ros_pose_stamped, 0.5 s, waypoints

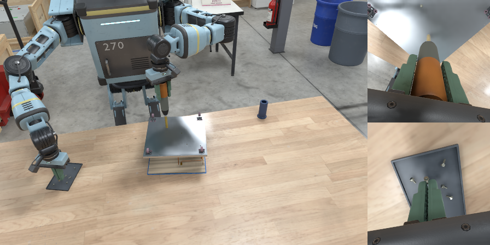R 563 -329 34, 1 0 -100, -32 -95 0, 2. L 453 134 287, 0 1 -100, 36 -93 0, 34. Base. Camera 1445 56 927, -77 12 -62, 18 98 -4
right_pose: {position: {x: 0.5631, y: -0.3292, z: 0.0337}, orientation: {x: -0.987, y: 0.162, z: -0.004, w: 0.001}}
right_gripper: {position: 0.0019}
left_pose: {position: {x: 0.4533, y: 0.1336, z: 0.2872}, orientation: {x: -0.983, y: -0.185, z: -0.003, w: 0.003}}
left_gripper: {position: 0.0344}
base: {forward: 0.0000, left: 0.0000, turn_left: 0.000}

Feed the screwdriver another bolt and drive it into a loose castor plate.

right_pose: {position: {x: 0.5624, y: -0.3291, z: 0.0497}, orientation: {x: -0.987, y: 0.161, z: -0.003, w: 0.001}}
right_gripper: {position: 0.0000}
left_pose: {position: {x: 0.4536, y: 0.1338, z: 0.2819}, orientation: {x: -0.983, y: -0.184, z: -0.001, w: 0.000}}
left_gripper: {position: 0.0009}
base: {forward: 0.0001, left: 0.0001, turn_left: 0.000}
